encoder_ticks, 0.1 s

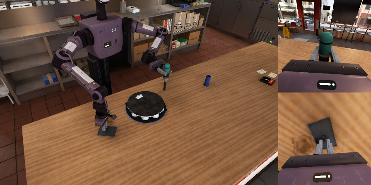R joints 96 50 -125 73 -61 13 -92, 531 -400 33, -1 1 -100, 44 -90 -1, 13. L joints 77 38 -98 108 30 -62 -112, 656 47 313, 99 -11 -10, -11 -99 1, 36. Torso joints 699. Base. Camera 1197 -748 928, -55 54 -64, 70 71 0
3137,2620,621,2877,1351,2195,1006,13,2918,2479,934,3275,2385,1345,776,36,699,0,0,2048

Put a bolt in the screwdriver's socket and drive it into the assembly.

3116,2616,622,2869,1371,2190,1007,23,2920,2479,932,3277,2389,1344,774,1,699,0,0,2048
